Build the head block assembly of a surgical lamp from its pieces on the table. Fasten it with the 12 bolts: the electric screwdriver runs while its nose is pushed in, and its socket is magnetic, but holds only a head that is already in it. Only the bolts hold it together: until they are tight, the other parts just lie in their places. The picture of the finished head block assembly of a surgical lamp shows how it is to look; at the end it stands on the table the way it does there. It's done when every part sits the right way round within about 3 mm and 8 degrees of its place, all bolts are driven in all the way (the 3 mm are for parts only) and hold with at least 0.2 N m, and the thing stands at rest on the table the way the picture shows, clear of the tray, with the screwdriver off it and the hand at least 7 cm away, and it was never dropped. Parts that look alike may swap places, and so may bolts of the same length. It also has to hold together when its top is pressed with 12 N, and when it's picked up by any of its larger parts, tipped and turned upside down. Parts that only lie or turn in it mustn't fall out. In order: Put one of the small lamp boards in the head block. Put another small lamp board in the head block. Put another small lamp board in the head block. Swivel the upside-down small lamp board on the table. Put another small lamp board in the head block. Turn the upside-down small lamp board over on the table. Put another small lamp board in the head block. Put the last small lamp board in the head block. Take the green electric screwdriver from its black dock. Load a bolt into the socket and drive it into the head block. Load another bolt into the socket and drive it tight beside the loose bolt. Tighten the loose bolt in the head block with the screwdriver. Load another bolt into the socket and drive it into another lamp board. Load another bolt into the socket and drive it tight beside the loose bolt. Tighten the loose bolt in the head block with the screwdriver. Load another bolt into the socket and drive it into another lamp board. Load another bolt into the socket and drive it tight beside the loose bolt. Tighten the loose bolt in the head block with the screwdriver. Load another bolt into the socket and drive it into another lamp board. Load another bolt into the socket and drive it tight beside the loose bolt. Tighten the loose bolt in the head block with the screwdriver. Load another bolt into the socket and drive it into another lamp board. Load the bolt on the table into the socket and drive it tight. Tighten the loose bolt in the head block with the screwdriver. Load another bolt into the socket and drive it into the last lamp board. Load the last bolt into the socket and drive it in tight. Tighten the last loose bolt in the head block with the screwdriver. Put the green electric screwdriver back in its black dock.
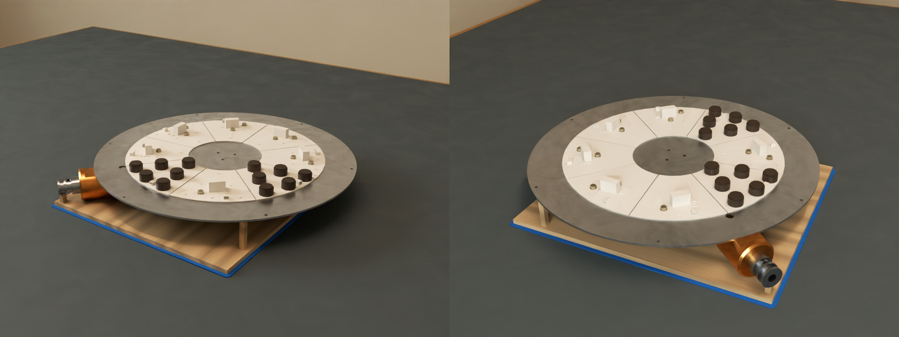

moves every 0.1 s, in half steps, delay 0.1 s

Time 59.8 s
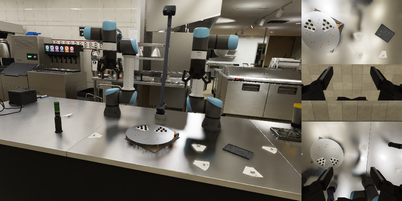C514 R444538510500600500403500523085 L562544486500600500597500477085

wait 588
R500502500500500500496 L500502500500500500496
R495514503500498500500 L503514503500506500500
R487528505500496500492 L509532506500516500493
R477552509500494500500 L516558512500526500500
R472572514500492500491 L521578517500534500491
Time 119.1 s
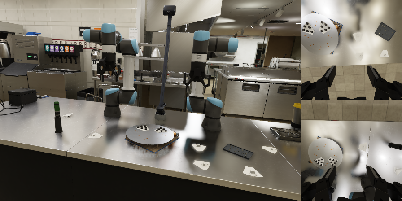C514 R442542511500600500402500521074 L564548487500600500595500470074

R467586517500492500500 L523590517500540500500
R464590517498492502491 L521592517498542500491
R464590517500490502500 L518594518498542500500
R464590517500490500491 L518594518498544500492
R462588516498490500500 L522594519498544500500
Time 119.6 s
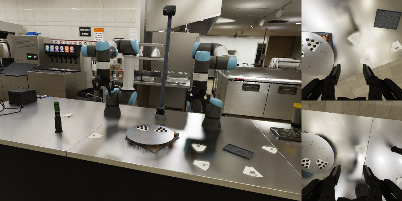C514 R432569516501600501401501512044 L570576492500600500574500433046

R462592516498490502491 L526596520500544500491
R462592514500490502500 L526596520500544500500
R464590515500490502492 L524596520498544500491
R466592515500490502500 L522596521498544500500
R466588513498490502492 L522594521498542500494
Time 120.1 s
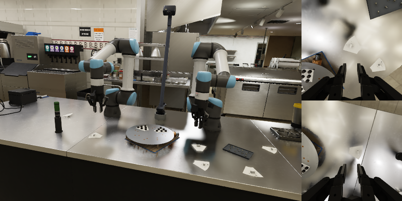C514 R422594520500600501400500502027 L576602498500600501540500408028

R468588514498492502500 L520584519498538500500
R470590514500492502500 L519572514498532500496
R479582510 L516552510498524500500
R490572506500498500500 L510538508500516500500
R497550503 L503524505500510500500
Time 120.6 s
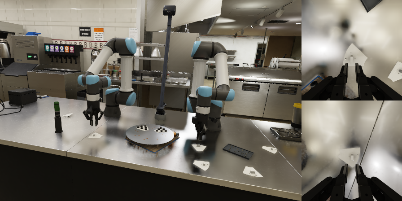C514 R416616523501600501400501496019 L581620501500600500514500401018

R498534502498500502503 L502516502500506500500
R498518500498500502500 L502508500
R500514500
R500508500500500500495
hold
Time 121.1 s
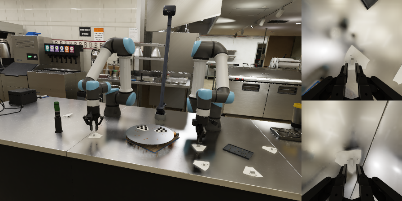C514 R415622523500600500400500496015 L581622502500600500511500401018

hold
hold
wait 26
R500508500 L500508500
R502518500 L500518498
R502526500 L500524498
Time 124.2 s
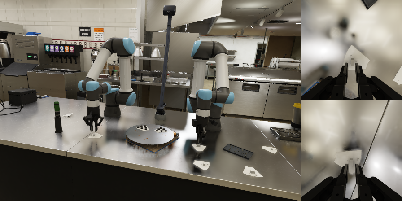C514 R416624523500600500400500496017 L581624502500600500512500401018

R500526498 L500524498
R498522500 L500522500
R500516500 L498518500
R500510502
L500502502
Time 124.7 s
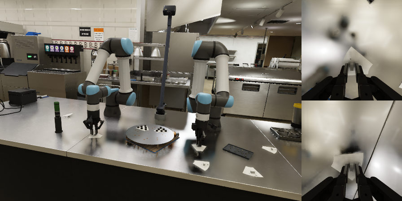C514 R416629523500600500400500496017 L581629501500600500512500401018

L500500502
R500500500500500500496 L500500500500500500495
hold
hold
hold
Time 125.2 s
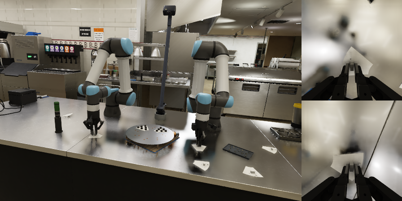C514 R415629523500600500400500496013 L581629501500600500512500401013

R500498498500500500494 L500500500500500500494
hold
R500500500
hold
R500500500500500500497 L500500500500500500497
R500500500
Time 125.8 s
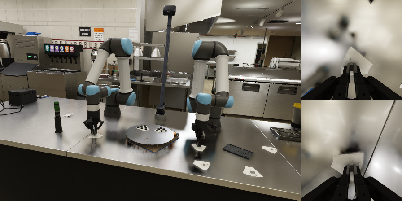C514 R415629523500600500400500496007 L581629501500600500512500401007

hold
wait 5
L500492500
L498474500
L498450500498502500500
L498428500500504500500
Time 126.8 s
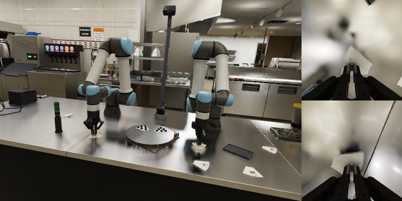C514 R415629523500600500400500496007 L581625502500600500511500401007

L485418505500516500500
L460422514500536500500
L436440521502556498500
L421470524502570498500
L412488526502578500500
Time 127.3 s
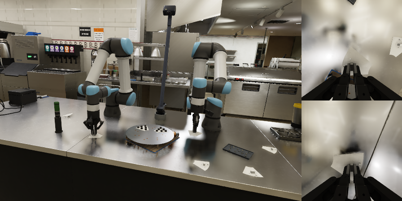C514 R415629523500600500400500496007 L571606505501600499479499402007

L408492527502582502500
L406494528500582502500
L408496529500580500500
L408500529502582500500
L410504527502580502500
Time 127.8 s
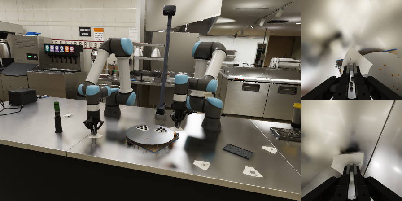C514 R415629523500600500400500496007 L546604512502600499417501444007

L423516526502570502500
L442536522502552502500
L462546512502534502500
L487540505
L498530502
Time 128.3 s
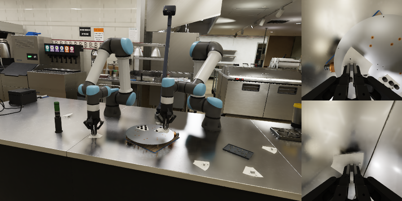C514 R415629523500600500400500496007 L530612517502600500400501491007

L500520500
L500510498
L500504498500500502500
L500502500
hold
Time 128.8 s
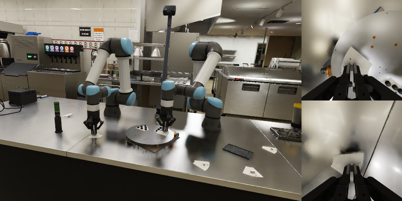C514 R415629523500600500400500496007 L530615517500600500400500491007

hold
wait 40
L500504500
L500508498
L502512498
L500514498
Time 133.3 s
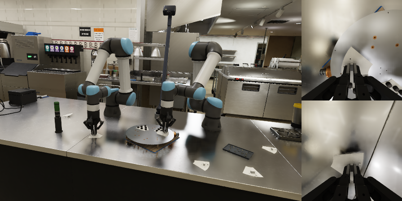C514 R415629523500600500400500496007 L530617517500600500400500491007

L500512500
L500508500
hold
L498502500
L496502501
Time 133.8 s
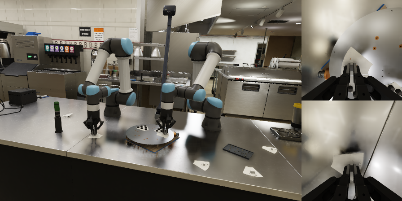C514 R415629523500600500400500496007 L530619517500600500400500491007

L496502501
hold
L498500502
hold
hold
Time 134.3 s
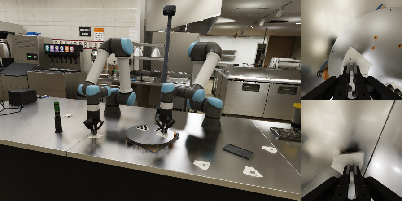C514 R415629523500600500400500496007 L529619517500600500400500491007

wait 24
L500500500500500500510
hold
hold
hold
hold
R500490500 L500488500
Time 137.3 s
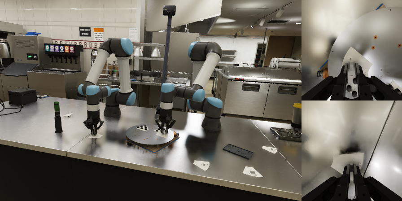C514 R415629523500600500400500496007 L529619517500600500400500491017

R500472500 L500472500
R500446500 L506452489500488500500
R502422498 L518440475500470500500
R519414498 L529452459500448500500
R545420502500498500500 L541480445500430498500
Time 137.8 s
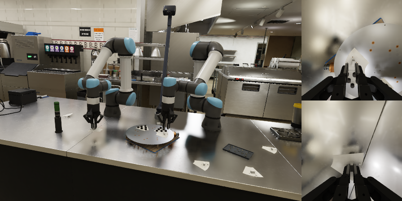C514 R417613523500600500400500496007 L533607512499600499405499469017

R571442503 L546502439500420498500
R589470505502498500500 L549508437500418500500
R599488505502498498500 L549506435500416500500
R603496504 L547504437500418500500
R607498505500498498500 L547504435500416498500
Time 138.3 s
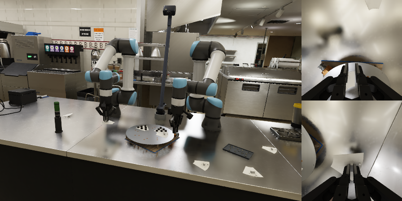C514 R441605524500600500400500494007 L546608495500600500454500411017

R603500506500496498500 L547504437500418498500
R602500504 L547504437498418500500
R602500502500498498500 L547504437498418500500
R600502502 L544504438500418500500
R600506503500498498500 L544504438500418500500
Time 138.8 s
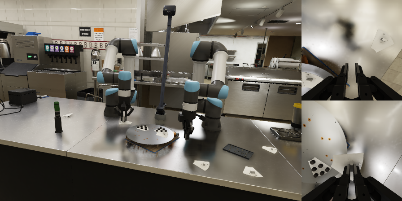C514 R466605525499600501400499492007 L557609480500600500522500403017

R587518503 L545504436498418498500
R561536501500498498500 L545504436500418498500
R533542501 L545504436500418500500
R512536503 L548508439500418500500
R502526500 L543524446498428500500
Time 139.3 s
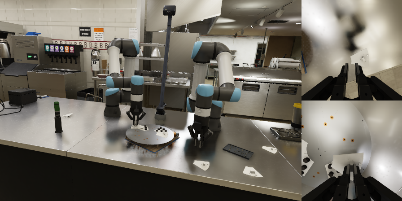C514 R483612526499600501400500491007 L571610461500600501589500454017

R498518500 L532544456498446500500
R498510500 L518552473500468500500
R500504500 L506544489500486500500
L498528500
L498518502
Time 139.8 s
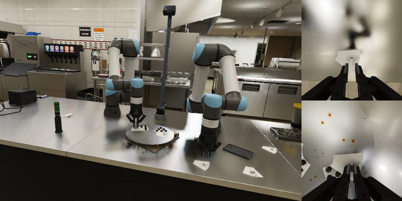C514 R483615526500600501400500491007 L576621454500600501598500480017

L500510502
hold
hold
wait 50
R500504500 L500504500
R500508500 L500514498
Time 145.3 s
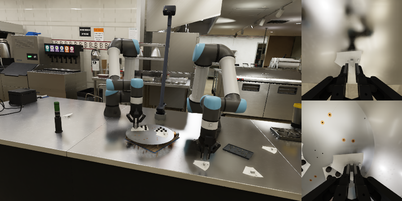C514 R482615526500600501400500491007 L576622454500600500598500480017

R502514500 L500522498
R502514498 L500524498
R500514498 L498522498
R500510498 L500518500
R500508500 L500512500498500500496
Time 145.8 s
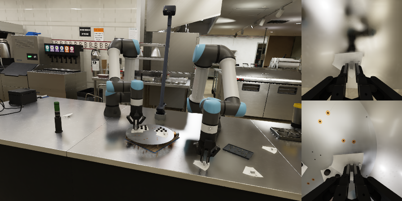C514 R483618526500600501400500491007 L576627454500600500598500480017

L500504500
R502502500 L500502500500500500495
R502502498
R502502498
R502500498
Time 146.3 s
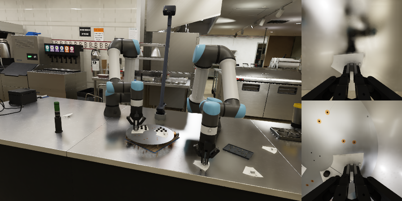C514 R483619526500600501400500491007 L576629454500600500598500480007

L500500502500500500497
hold
L500500500
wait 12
R500500502
hold
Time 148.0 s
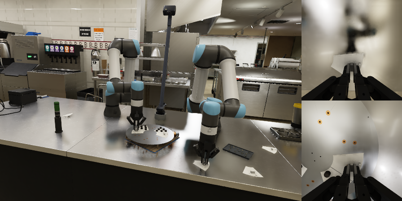C514 R483619526500600501400500491007 L576629454500600500598500480007

R500502502
hold
hold
hold
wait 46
R500500500500500500510
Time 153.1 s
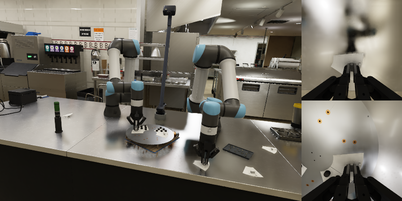C514 R483619526500600501400500491007 L576629454500600500598500480007

hold
hold
hold
R500498500 L500498500
R500482500 L500484500
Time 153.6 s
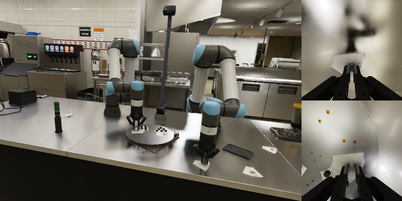C514 R483619526500600501400500491017 L576629454500600500598500480007

R498464502 L500464500
R481446510500506500506 L498440500
R460440522500512500507 L495424505500502498500
R437460535500518500500 L480416516500506500500
R418490546502524500505 L462430533502510500500
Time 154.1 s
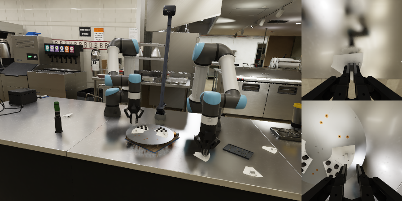C514 R477607529500600500400500497024 L575615455501600499598499478007

R409500550502526500500 L443452547502514500500
R409496550500528502505 L430474558500516500500
R409500550502528502500 L427490564500518500500
R405504551502526502505 L424494565500518500500
R405504551502526502500 L424496565502518500500
